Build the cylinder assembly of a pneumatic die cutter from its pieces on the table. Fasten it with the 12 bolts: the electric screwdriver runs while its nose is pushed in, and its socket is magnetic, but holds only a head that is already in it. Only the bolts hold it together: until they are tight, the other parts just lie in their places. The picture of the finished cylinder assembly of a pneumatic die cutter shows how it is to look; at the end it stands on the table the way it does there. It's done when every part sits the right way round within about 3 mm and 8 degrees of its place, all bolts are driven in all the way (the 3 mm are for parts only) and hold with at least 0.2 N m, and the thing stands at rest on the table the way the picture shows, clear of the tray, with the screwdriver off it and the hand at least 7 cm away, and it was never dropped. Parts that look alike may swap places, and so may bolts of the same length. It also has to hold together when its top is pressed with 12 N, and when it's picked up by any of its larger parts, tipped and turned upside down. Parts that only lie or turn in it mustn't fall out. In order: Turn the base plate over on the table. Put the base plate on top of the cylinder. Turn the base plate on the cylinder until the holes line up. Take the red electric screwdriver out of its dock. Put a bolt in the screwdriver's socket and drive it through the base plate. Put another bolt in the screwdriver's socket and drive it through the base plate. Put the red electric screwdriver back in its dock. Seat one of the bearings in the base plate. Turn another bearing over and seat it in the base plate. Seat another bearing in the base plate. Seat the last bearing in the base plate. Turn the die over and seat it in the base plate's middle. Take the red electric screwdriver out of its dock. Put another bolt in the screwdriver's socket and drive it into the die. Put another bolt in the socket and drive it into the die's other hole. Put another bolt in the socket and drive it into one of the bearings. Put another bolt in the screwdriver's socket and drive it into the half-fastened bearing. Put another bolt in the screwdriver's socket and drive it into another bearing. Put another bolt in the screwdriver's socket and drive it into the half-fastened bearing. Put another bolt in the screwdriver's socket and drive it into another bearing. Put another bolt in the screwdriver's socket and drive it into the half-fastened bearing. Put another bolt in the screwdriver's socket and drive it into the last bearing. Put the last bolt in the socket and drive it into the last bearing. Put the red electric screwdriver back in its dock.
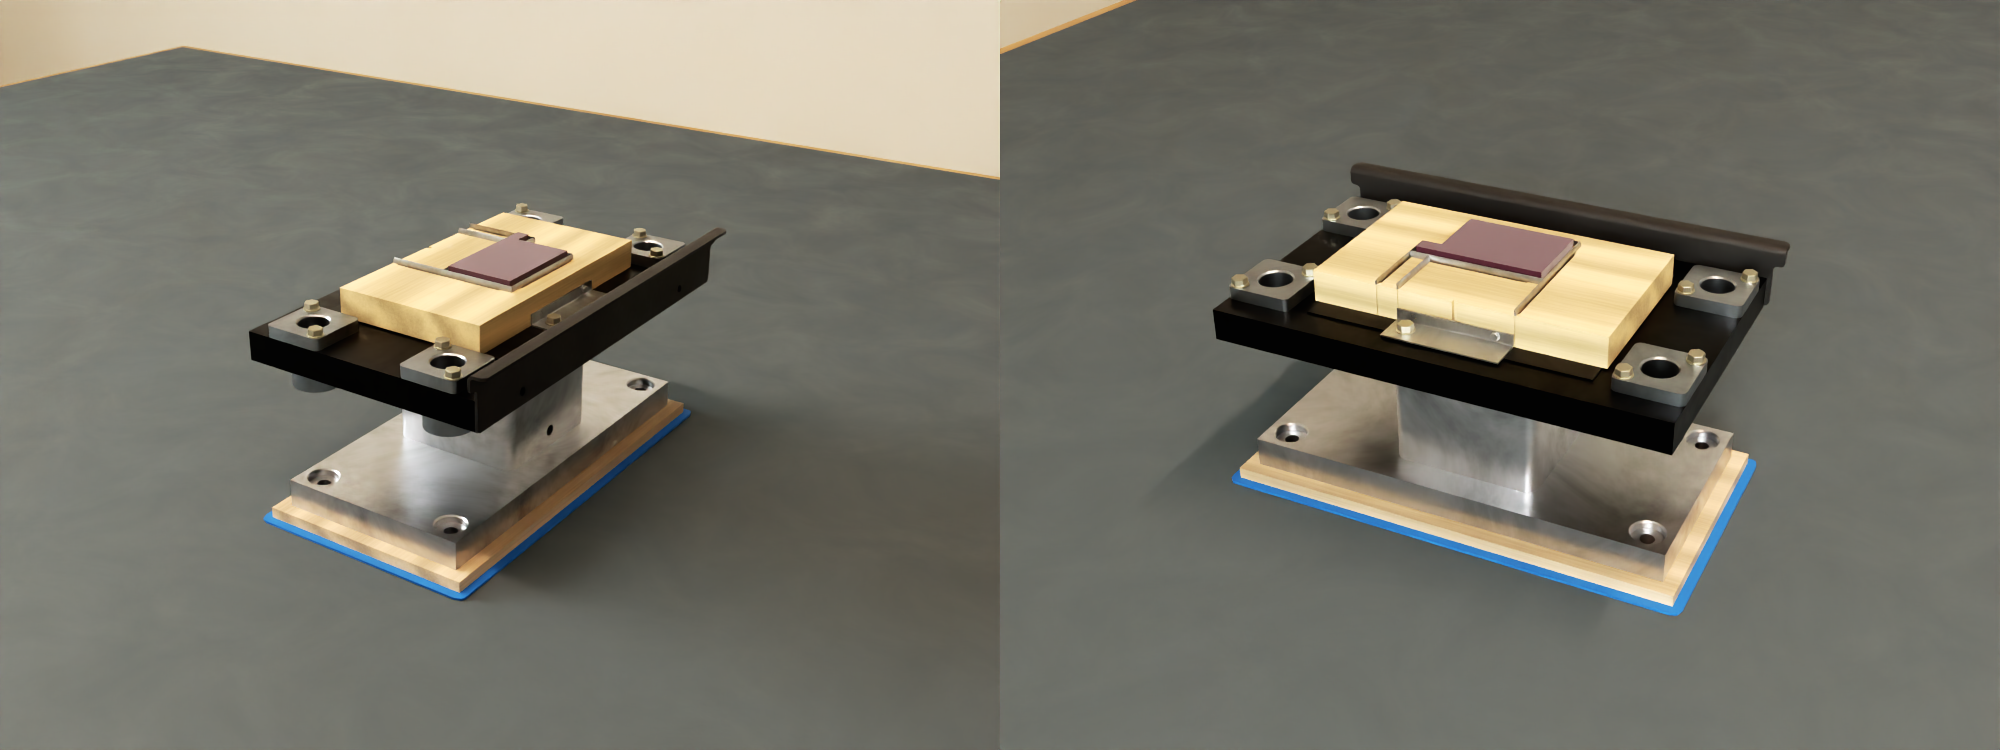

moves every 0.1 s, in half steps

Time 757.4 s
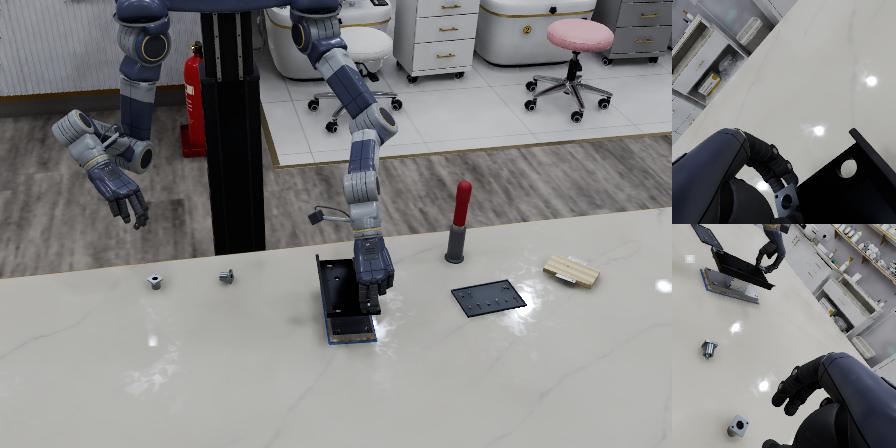C535 R391746610514598489577482439030t515524625i524570626m506569626r490541566l479539559e373747688 L522762562509600503488498599021t514472624i525436626m507435625r490457556l478458551e527713665

L506496503503500523500
L508496506499500527500t503484495i498509497
L507498504499500521500m499509497
L501498504500500503500
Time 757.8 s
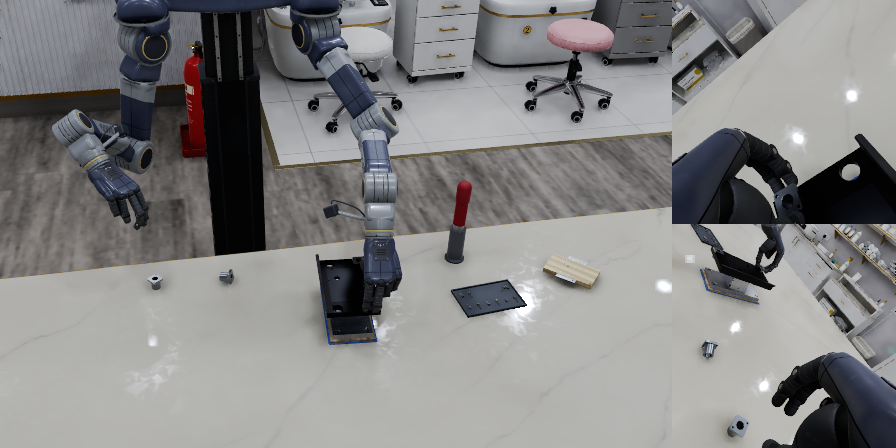C535 R391746610514598489577482439030t515524625i524570626m506569626r490541566l479539559e373747688 L523762562493600502489497599022t516472624i524436626m506435625r490457556l478458551e527713665

L494498503501500487500
L494502503501500487500
L499504504501500493500
hold
